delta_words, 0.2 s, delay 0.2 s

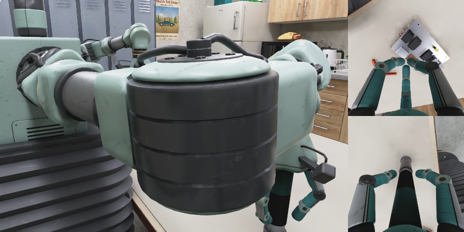R 183 278 395, 0 100 0, -94 0 35, 48, tips 0 -32 146, 28 16 146, -28 16 146. L -136 210 1091, 0 100 0, -60 0 80, 7, tips 0 12 147, 10 -6 147, -10 -6 147. Base. Camera 421, 0 27 96, 100 -1 0

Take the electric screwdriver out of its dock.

R down 4 tipaway 0 close 9t500505500i496498500m504498500 L away 1 open 1t500500500i500500500m500500500 B500500500
